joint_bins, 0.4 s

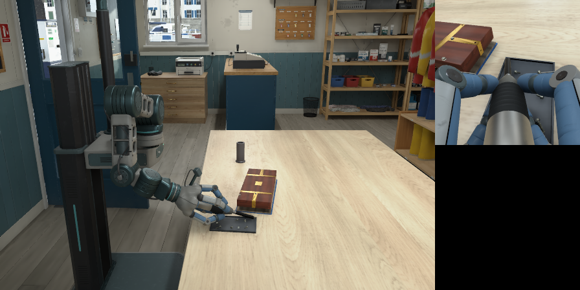R joints 54 40 65 114 -62 14 45, 432 -387 804, 88 16 -45, -23 -69 -69, 25, tips 0 -27 156, 29 0 156, 0 16 156, -15 0 156. Torso joints 578. Base. Camera 430 -1495 1374, -1 95 -30, 100 1 -1

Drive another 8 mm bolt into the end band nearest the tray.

130 125 129 126 127 132 186 16 128 128 127 128 128 128 128 128 128 128 128 128 128 128 128 128
